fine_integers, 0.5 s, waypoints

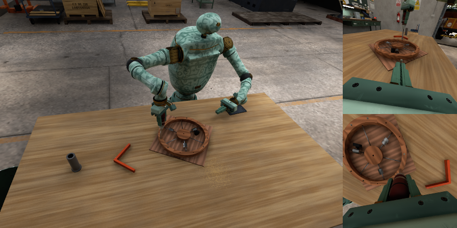R 508 -520 940, 9 5 -99, 50 -87 0, 35. L 503 -95 841, 4 -98 -19, -99 -2 -12, 2. Base. Camera 1127 -873 1631, -62 41 -66, 50 86 6
50789,-51995,93979,-30058,-7972,-1622,3468,50337,-9483,84089,13242,-14243,12190,173,0,0,0

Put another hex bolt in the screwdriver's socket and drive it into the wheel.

50787,-52055,93510,-30059,-7976,-1559,2467,50124,-11195,84382,13309,-12380,12134,11,0,-1,-1
